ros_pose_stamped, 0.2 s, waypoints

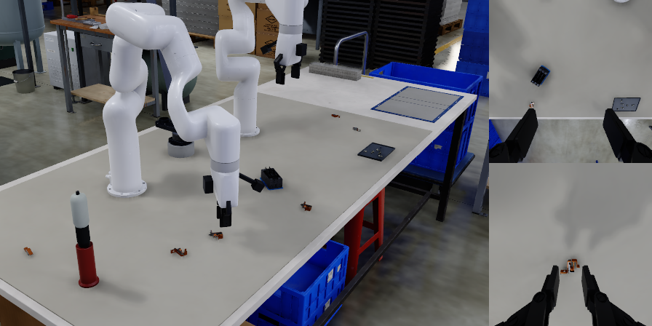R 484 -367 70, -4 4 -100, 76 -65 -6, 33. L 365 141 325, 0 0 -100, 0 100 0, 89. Camera 1234 -1352 788, -52 75 -41, 82 58 2
right_pose: {position: {x: 0.4836, y: -0.3668, z: 0.0700}, orientation: {x: -0.909, y: -0.416, z: 0.012, w: 0.026}}
right_gripper: {position: 0.0334}
left_pose: {position: {x: 0.3652, y: 0.1412, z: 0.3253}, orientation: {x: 0.000, y: -1.000, z: 0.000, w: 0.001}}
left_gripper: {position: 0.0890}

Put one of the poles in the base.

right_pose: {position: {x: 0.4843, y: -0.3674, z: 0.0670}, orientation: {x: -0.912, y: -0.409, z: 0.009, w: 0.023}}
